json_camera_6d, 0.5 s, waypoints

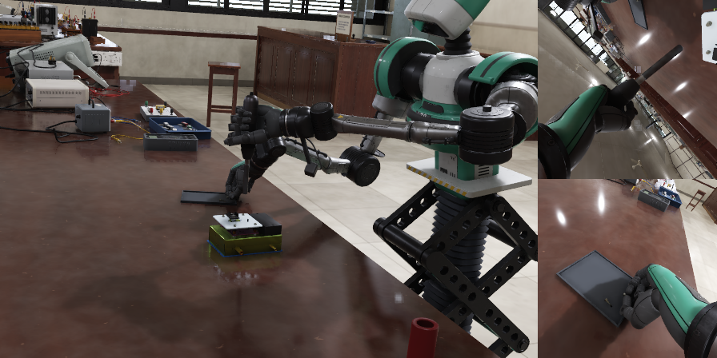R -107 57 1845, -37 93 9, -34 -22 91, 0, tips 18 38 106, 19 56 107, 6 43 72, -10 40 65, -21 39 59. L -101 -97 1458, -96 10 -26, 27 12 -95, 0, tips 35 -64 103, 20 -39 66, 6 -38 66, -10 -34 62, -22 -32 59. Base. Camera 540, 8 -96 -26
{"right": {"position": [-0.107, 0.057, 1.845], "rotation": [-0.864, -0.306, -0.399, -0.342, -0.224, 0.913], "gripper": 0.000, "thumb": [0.018, 0.038, 0.106], "index": [0.019, 0.056, 0.107], "middle": [0.006, 0.043, 0.072], "ring": [-0.010, 0.040, 0.065], "little": [-0.021, 0.039, 0.059]}, "left": {"position": [-0.101, -0.097, 1.458], "rotation": [0.066, 0.987, 0.144, 0.272, 0.121, -0.954], "gripper": 0.000, "thumb": [0.035, -0.064, 0.103], "index": [0.020, -0.039, 0.066], "middle": [0.006, -0.038, 0.066], "ring": [-0.010, -0.034, 0.062], "little": [-0.022, -0.032, 0.059]}, "base": [0.000, 0.000, 0.000]}

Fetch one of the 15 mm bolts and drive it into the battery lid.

{"right": {"position": [-0.107, 0.059, 1.846], "rotation": [-0.865, -0.304, -0.399, -0.343, -0.222, 0.913], "gripper": 0.000, "thumb": [0.018, 0.042, 0.105], "index": [0.019, 0.051, 0.106], "middle": [0.006, 0.044, 0.072], "ring": [-0.010, 0.041, 0.063], "little": [-0.021, 0.039, 0.057]}, "left": {"position": [-0.101, -0.098, 1.458], "rotation": [0.071, 0.986, 0.148, 0.281, 0.123, -0.952], "gripper": 0.000, "thumb": [0.035, -0.064, 0.102], "index": [0.021, -0.045, 0.058], "middle": [0.005, -0.045, 0.059], "ring": [-0.010, -0.042, 0.055], "little": [-0.023, -0.042, 0.047]}, "base": [0.000, 0.000, 0.000]}
